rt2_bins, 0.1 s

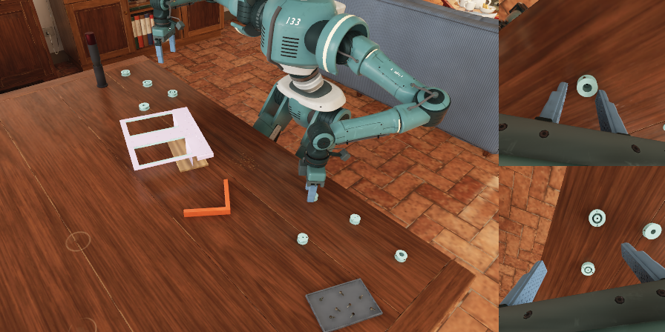R 289 -470 921, 0 0 -100, 82 57 0, 110. L 326 380 780, 0 -1 -100, 68 74 -1, 42. Base. Camera 1012 867 1554, -51 -57 -64, -76 65 2

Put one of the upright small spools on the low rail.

0 128 128 128 128 128 128 0 128 128 128 128 128 128 199 128 128 128
